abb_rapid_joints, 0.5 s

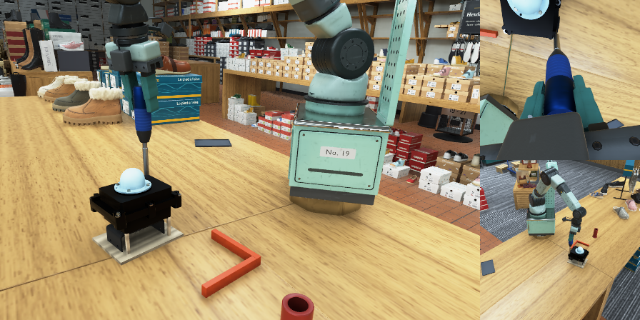R joints -25 35 16 95 -18 62 -28, 405 227 269, -5 -19 -98, 97 -24 0, 34. Camera 81 870 389, 17 -93 -32, -98 -19 4
MoveAbsJ [-24.7,35.0,15.7,94.7,-18.1,61.8,-27.6], vmax, fine, tool0;
g_MoveTo 33.7;

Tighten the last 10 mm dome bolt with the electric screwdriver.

MoveAbsJ [-24.6,34.4,15.7,96.4,-18.1,60.7,-27.3], vmax, fine, tool0;
g_MoveTo 23.9;
